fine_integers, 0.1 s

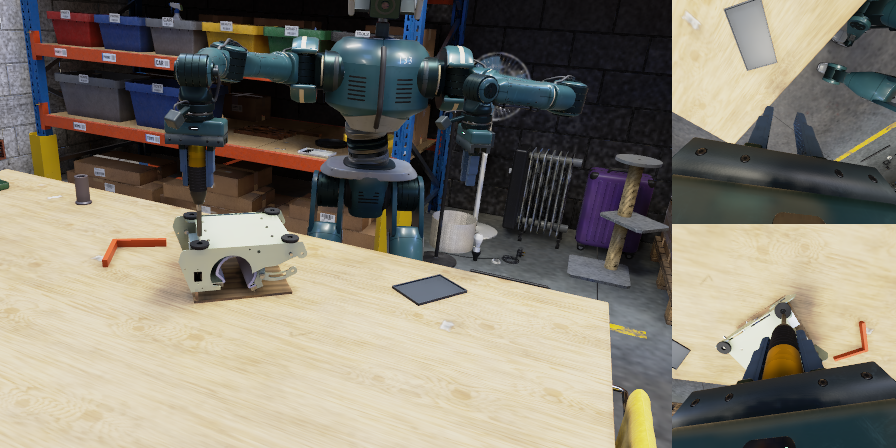R 618 -387 265, 0 0 -100, 0 -100 0, 35. L 410 200 243, -1 0 -100, -100 -8 1, 30. Base. Camera 1680 -133 579, -94 2 -35, 0 100 6
61793,-38706,26459,-31405,61,35,3467,41038,19954,24325,23110,-21271,-122,3011,0,0,0

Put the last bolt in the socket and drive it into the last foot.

62160,-38750,26047,-31415,74,30,14,41026,19975,24326,23111,-21270,-118,3011,2,2,-2
